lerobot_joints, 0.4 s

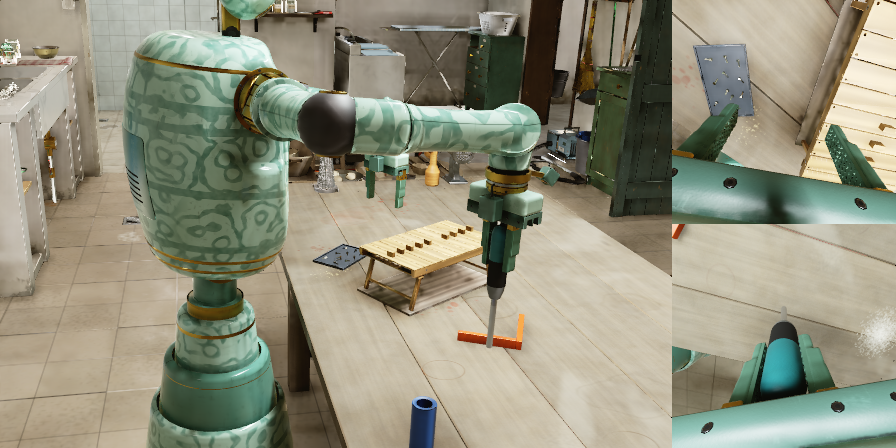R joints 69 105 -69 101 -116 102 -48, 291 -596 1061, 0 0 -100, 23 -97 0, 31. L joints 75 20 -82 91 108 -111 -59, 466 60 950, 0 0 -100, 27 -96 0, 90. Torso joints 381. Base. Camera -439 -1450 1507, 43 84 -34, 89 -45 2
{"right_j1.pos": 68.6, "right_j2.pos": 105.4, "right_j3.pos": -68.8, "right_j4.pos": 101.0, "right_j5.pos": -116.0, "right_j6.pos": 101.9, "right_j7.pos": -48.1, "right_grip.pos": 28, "left_j1.pos": 75.2, "left_j2.pos": 20.0, "left_j3.pos": -82.0, "left_j4.pos": 91.1, "left_j5.pos": 107.5, "left_j6.pos": -111.1, "left_j7.pos": -59.1, "left_grip.pos": 82, "t1.pos": 380.7, "forward.pos": 0.0, "left.pos": 0.0, "turn_left.pos": 0.0}

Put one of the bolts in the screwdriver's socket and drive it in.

{"right_j1.pos": 68.6, "right_j2.pos": 105.3, "right_j3.pos": -68.7, "right_j4.pos": 100.9, "right_j5.pos": -116.0, "right_j6.pos": 101.9, "right_j7.pos": -48.3, "right_grip.pos": 0, "left_j1.pos": 75.2, "left_j2.pos": 19.9, "left_j3.pos": -82.0, "left_j4.pos": 91.0, "left_j5.pos": 107.6, "left_j6.pos": -111.1, "left_j7.pos": -59.1, "left_grip.pos": 82, "t1.pos": 380.7, "forward.pos": -1.1, "left.pos": -0.5, "turn_left.pos": 11.6}
